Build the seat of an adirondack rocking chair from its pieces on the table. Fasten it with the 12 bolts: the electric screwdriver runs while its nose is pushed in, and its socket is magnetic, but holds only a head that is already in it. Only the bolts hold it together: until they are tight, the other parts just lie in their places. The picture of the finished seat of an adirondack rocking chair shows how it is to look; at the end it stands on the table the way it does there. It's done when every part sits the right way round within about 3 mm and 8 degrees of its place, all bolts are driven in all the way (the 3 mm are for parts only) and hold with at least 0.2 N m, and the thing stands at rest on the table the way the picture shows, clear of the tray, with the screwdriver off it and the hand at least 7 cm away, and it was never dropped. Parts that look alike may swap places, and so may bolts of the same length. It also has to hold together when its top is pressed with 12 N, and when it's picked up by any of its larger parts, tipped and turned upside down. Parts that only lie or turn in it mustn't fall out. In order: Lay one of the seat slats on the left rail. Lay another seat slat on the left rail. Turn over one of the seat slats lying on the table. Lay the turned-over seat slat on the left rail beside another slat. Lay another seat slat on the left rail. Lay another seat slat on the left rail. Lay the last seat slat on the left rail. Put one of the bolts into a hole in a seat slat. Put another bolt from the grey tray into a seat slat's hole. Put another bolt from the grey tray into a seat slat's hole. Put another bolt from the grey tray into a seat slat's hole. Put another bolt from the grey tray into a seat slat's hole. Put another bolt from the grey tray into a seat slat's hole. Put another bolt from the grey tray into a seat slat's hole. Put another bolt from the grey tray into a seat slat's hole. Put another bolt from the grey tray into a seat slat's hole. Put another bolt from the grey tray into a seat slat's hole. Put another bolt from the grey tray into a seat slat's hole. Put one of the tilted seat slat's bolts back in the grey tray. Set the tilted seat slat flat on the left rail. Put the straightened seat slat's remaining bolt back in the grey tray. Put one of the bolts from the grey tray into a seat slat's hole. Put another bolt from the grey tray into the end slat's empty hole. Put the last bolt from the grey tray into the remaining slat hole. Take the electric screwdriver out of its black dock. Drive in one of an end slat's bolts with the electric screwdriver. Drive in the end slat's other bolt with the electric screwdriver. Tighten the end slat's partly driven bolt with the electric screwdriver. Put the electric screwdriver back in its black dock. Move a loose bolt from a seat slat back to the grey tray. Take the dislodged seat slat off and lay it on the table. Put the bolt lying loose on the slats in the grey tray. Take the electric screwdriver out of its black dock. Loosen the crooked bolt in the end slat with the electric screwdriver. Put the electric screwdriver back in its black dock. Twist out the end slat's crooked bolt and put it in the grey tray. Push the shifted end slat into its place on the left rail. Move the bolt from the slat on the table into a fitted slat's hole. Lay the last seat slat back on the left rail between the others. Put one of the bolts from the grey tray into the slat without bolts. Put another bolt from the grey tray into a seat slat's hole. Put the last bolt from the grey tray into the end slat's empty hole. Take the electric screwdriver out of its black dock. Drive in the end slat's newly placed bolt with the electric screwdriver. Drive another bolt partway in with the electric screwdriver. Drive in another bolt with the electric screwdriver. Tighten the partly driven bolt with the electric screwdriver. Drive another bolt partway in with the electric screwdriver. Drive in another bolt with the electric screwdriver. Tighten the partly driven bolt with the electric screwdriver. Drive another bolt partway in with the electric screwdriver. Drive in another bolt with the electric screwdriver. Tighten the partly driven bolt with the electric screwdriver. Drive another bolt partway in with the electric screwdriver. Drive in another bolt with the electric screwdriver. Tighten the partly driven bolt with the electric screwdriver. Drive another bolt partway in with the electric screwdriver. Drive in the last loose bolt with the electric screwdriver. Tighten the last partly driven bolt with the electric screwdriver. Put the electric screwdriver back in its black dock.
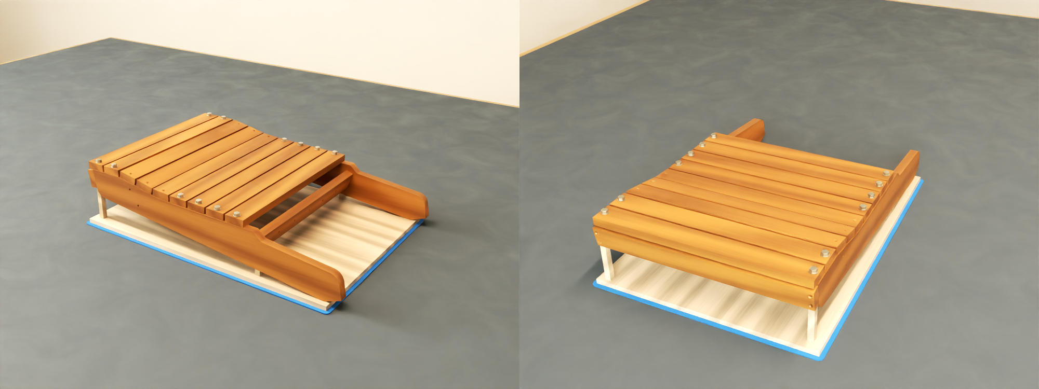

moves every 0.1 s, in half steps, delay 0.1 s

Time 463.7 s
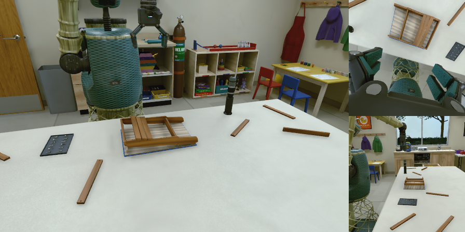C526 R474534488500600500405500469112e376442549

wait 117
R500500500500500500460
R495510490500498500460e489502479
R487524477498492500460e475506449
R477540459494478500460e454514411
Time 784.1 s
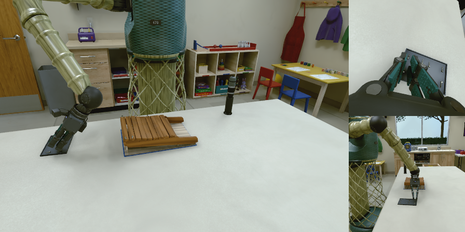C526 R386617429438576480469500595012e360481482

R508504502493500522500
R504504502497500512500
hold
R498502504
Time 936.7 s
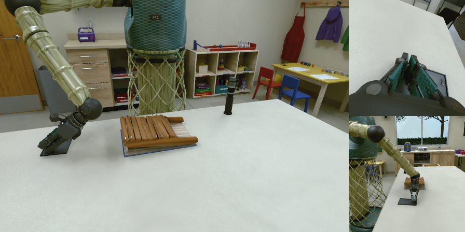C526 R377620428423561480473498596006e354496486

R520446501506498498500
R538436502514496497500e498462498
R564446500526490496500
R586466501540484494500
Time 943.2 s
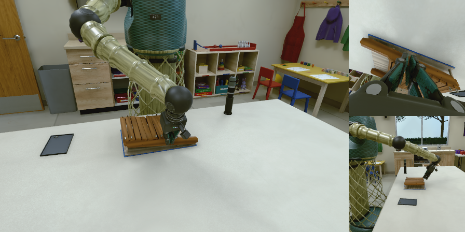C526 R496610432486587547406504465006e416513473

hold
hold
hold
hold
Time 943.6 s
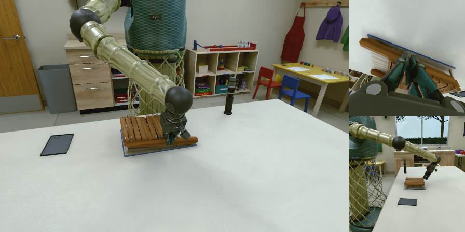C526 R496611433486587547406504465006e416513474

hold
R500500500
hold
hold
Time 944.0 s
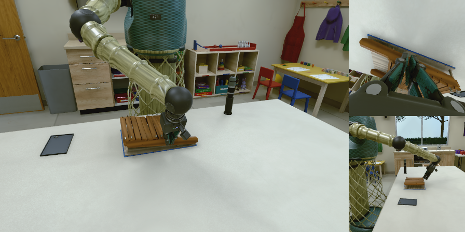C526 R496611432486587547406504465006e416513474

hold
hold
hold
hold
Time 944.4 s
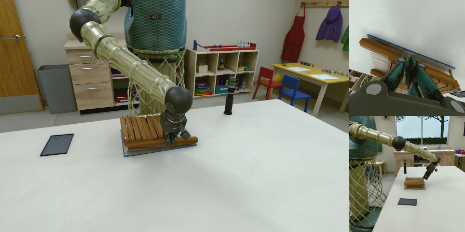C526 R496611432486587547406504465006e416513474

hold
R500500500500500500514
R500500500500500500507
hold
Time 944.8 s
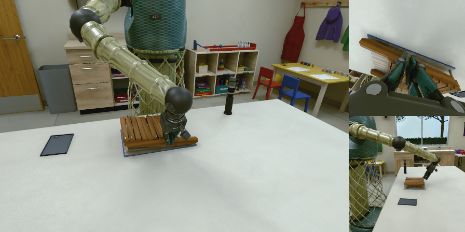C526 R496611432486587547406504465007e416513474

hold
hold
hold
hold
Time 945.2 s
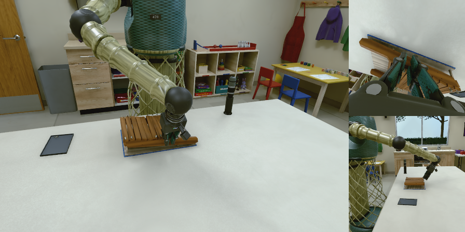C526 R496611432486587547406504465013e416513474

hold
hold
hold
hold
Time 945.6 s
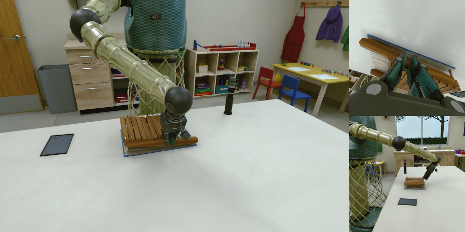C526 R496611432486587547406504465013e416513474

hold
hold
hold
hold
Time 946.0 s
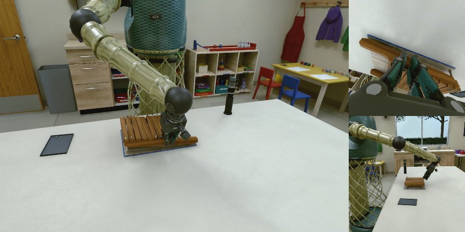C526 R496611432486587547406504465013e416513474

hold
hold
hold
hold
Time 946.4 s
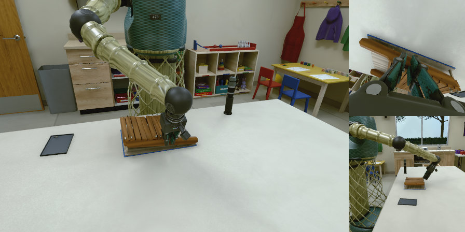C526 R496611432486587547406504465013e416513474

hold
hold
hold
hold
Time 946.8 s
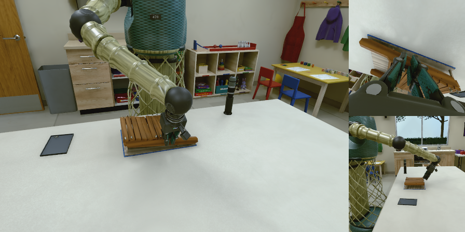C526 R496611432486587547406504465013e416513474

hold
hold
hold
hold
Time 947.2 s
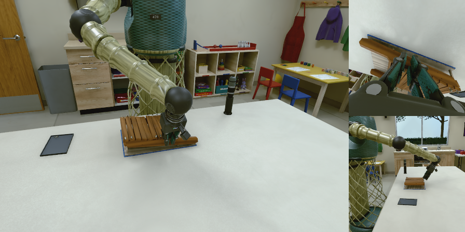C526 R496611432486587547406504465013e416513474

hold
hold
hold
hold
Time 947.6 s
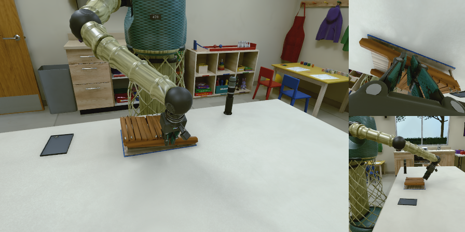C526 R496611432486587547406504465013e416513474

hold
hold
hold
hold
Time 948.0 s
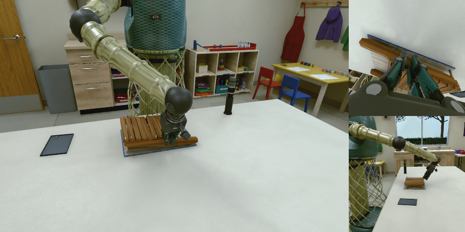C526 R496611432486587547406504465013e416513474

hold
hold
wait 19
R500492500
R500476500
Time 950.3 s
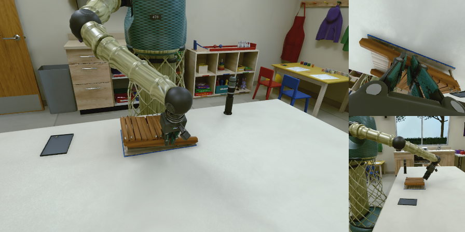C526 R496611432486587547406504465013e416513474

R496462494502500502500
R483460479508502503500
R472474464514506507500
R465508456521508513500
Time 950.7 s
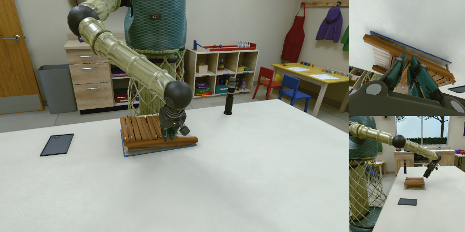C526 R495605432486587548406504465013e415510473

R468536462523508515500
R483544481515506509500
R494538494506502506500
R498522500
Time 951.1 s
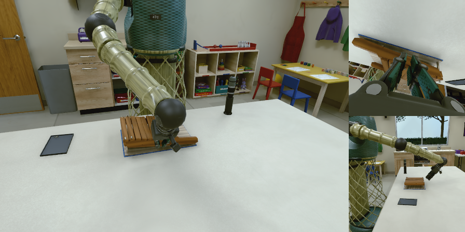C526 R488608423483578561404501471013e430517476

hold
hold
hold
hold
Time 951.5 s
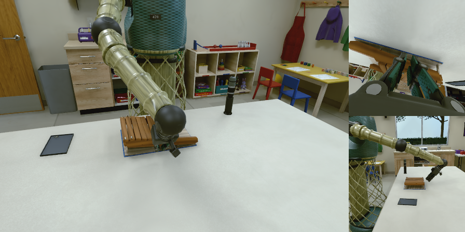C526 R488612423482576562404500471013e434519477

hold
hold
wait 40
R500488500
R500472502
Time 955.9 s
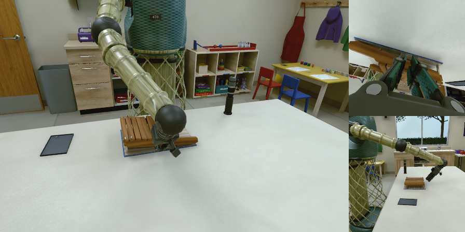C526 R488612423482577562404500471013e434519477

R497456512496500500500
R492448529490500499500
R487454547484500499500
R482472561480500499500
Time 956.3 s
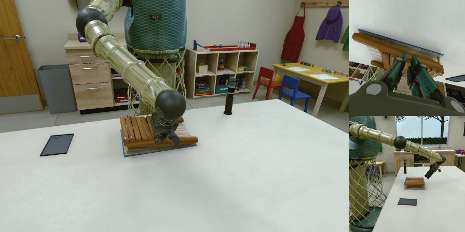C526 R487602427481580557404498471013e422512474

R478486571478498497500
R475490582476498497500
R473490588474498498500
R472492590472500496500e405470512
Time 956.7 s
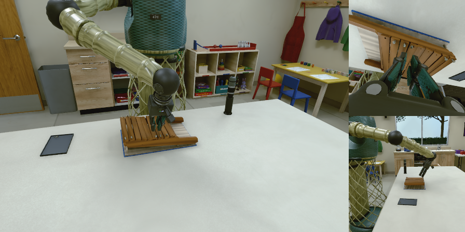C526 R482599443481589541405494470013e398503472

R472492590472500496500
R474492592472498498500
R476492590474498498500e439478514
R477500586478498497500
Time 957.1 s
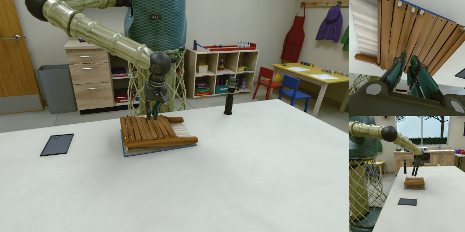C526 R476597462483597520405489471013e380495475

R479508575482500497500
R487520547490500499500
R493530522
R500522506
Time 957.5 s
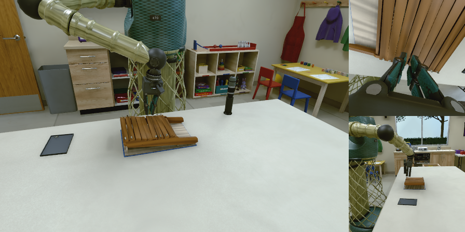C526 R472599475485598508405487472013e372494477

hold
R500498500
hold
hold
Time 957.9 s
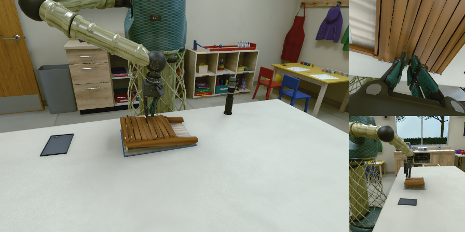C526 R472602476484598509405487472013e372495477

hold
hold
hold
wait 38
R502506502498500502500
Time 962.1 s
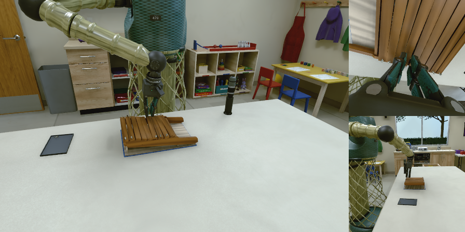C526 R472602476484598509405487472013e372495477

R502510502496500506500
R502514500
R500514500e502512502
R498512500
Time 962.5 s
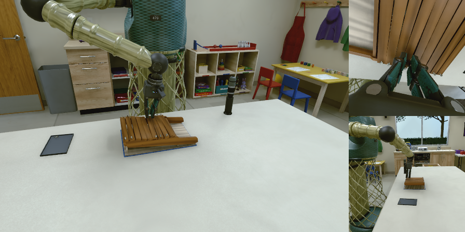C526 R473604476482598507405484472013e375496477

R498508500
R500504500
hold
hold
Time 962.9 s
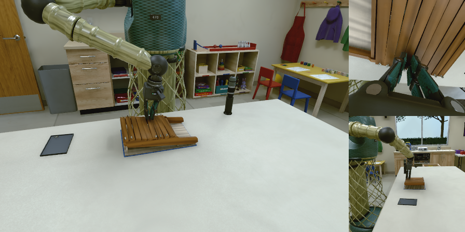C526 R472606476482598507405484472013e374498477

hold
hold
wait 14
R500502500
R500504500
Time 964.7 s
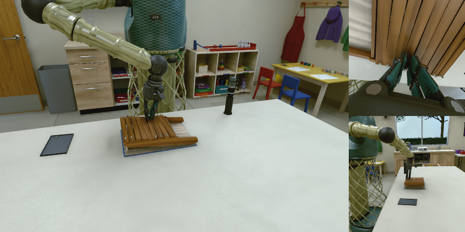C526 R472606476482598507405484472013e374498477

R500504500
R500502500
R500502500
hold
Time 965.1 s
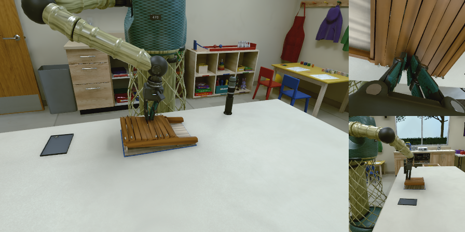C526 R472607475482598507405484472013e374498477

hold
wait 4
R500500502500500500487
hold
hold
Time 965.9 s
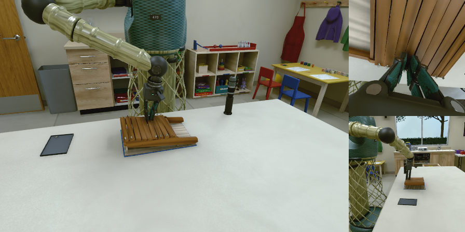C526 R472607476482598507405484472007e374498477

hold
hold
hold
hold
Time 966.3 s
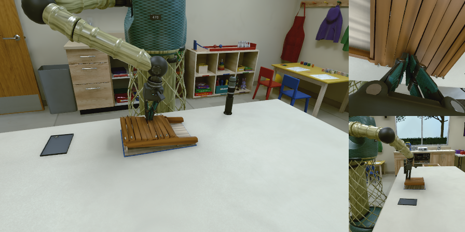C526 R472607476481598507405484472007e374498477

hold
hold
hold
hold
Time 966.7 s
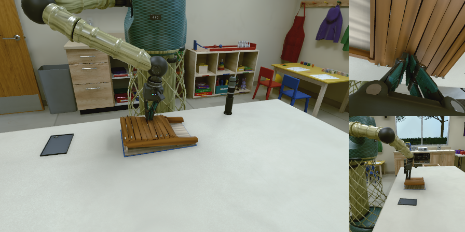C526 R472607476482598507405484472007e374498477

hold
hold
hold
hold
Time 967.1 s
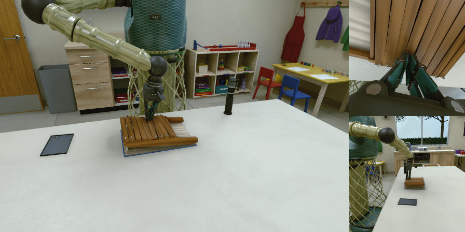C526 R472607476482598508405485472007e374498477

hold
hold
hold
hold
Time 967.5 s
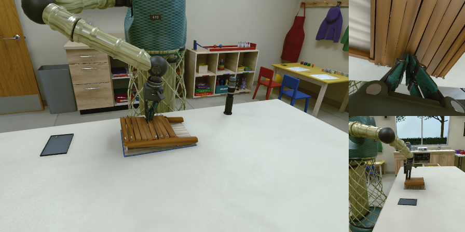C526 R472607476482598507405484472007e374498477

hold
hold
hold
hold
